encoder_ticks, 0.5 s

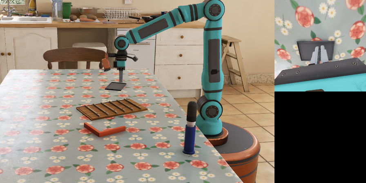R joints 39 -1 117 1 64 2, 492 -340 811, 0 1 -100, 65 76 1, 6. Base. Camera 1828 1266 1395, -64 -70 -30, -74 67 3
2486,2036,3379,2054,2776,2069,6,0,0,2048

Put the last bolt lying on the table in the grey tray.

2512,2073,3379,2049,2737,2184,3,0,0,2048
